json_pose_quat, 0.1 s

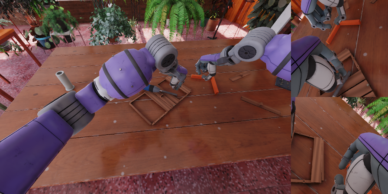R 571 -297 133, 0 0 -100, 98 21 0, 5, tips 17 33 107, 18 61 108, 7 44 74, -10 40 66. L 520 -160 123, 1 2 -100, -59 80 1, 0, tips 15 -50 119, 22 -57 125, 4 -54 123, -12 -59 121. Base. Head -5 50. Camera 182 -6 479, 64 -5 -77, -8 -100 0
{"right": {"position": [0.571, -0.297, 0.133], "rotation": [0.001, 0.628, 0.778, 0.001], "gripper": 0.005, "thumb": [0.017, 0.033, 0.107], "index": [0.018, 0.061, 0.108], "middle": [0.007, 0.044, 0.074], "ring": [-0.010, 0.040, 0.066]}, "left": {"position": [0.520, -0.160, 0.123], "rotation": [0.008, -0.313, 0.950, 0.010], "gripper": 0.000, "thumb": [0.015, -0.050, 0.119], "index": [0.022, -0.057, 0.125], "middle": [0.004, -0.054, 0.123], "ring": [-0.012, -0.059, 0.121]}, "base": [0.000, 0.000, 0.000], "head": [-0.084, 0.873]}

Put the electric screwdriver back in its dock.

{"left": {"position": [0.536, -0.146, 0.120], "rotation": [0.006, -0.354, 0.935, 0.008], "gripper": 0.013, "thumb": [0.015, -0.031, 0.125], "index": [0.022, -0.062, 0.125], "middle": [0.004, -0.061, 0.126], "ring": [-0.012, -0.063, 0.121]}, "head": [-0.086, 0.872]}
